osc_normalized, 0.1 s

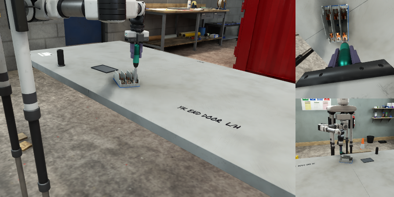R 657 -137 917, -1 0 -100, 97 -26 -1, 30. Base. Camera -193 -1081 1210, 65 65 -38, 72 -69 4

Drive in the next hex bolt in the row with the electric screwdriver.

[0.001, 0.000, 0.038, 0.000, 0.000, 0.000, 0.99, 0.000, 0.000, 0.000]
